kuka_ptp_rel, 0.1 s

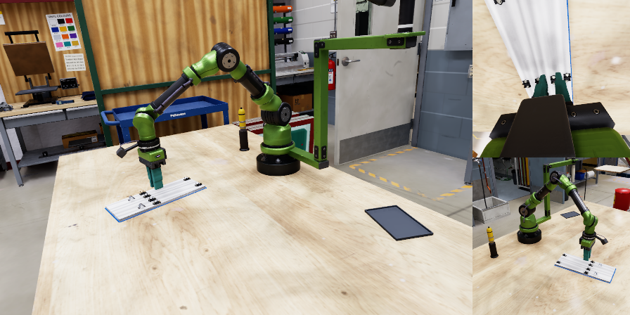R joints -19 41 -27 90 3 64 134, 473 4 58, -1 0 -100, -25 97 0, 18. Camera 621 1013 473, -38 -86 -33, -90 43 -8

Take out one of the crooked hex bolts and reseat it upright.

PTP_REL {A1 0.04, A2 0.32, A3 0.15, A4 0.09, A5 0.46, A6 -0.62, A7 0.12}
